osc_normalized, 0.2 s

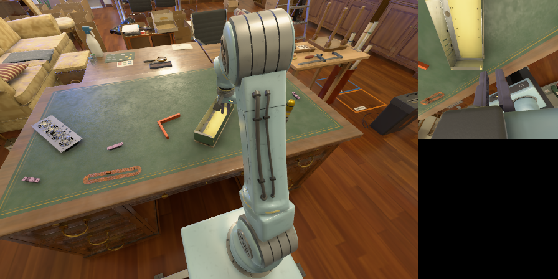R 531 -69 939, -2 0 -100, -45 -89 0, 12. Base. Camera 14 161 1414, 62 -20 -76, -30 -95 0

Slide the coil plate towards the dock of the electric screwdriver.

[0.185, -0.088, -0.190, -0.003, -0.004, -0.152, 0.68, 0.000, 0.000, 0.000]
